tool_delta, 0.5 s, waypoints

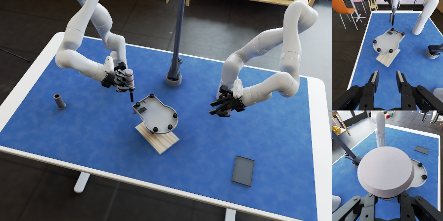R -155 967 849, 72 67 17, 22 1 -98, 35. L 230 959 714, -70 70 17, 24 0 97, 39. Camera 1309, 1 81 59, 100 -2 0

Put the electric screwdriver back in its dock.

R386409381467491531465 L500500500
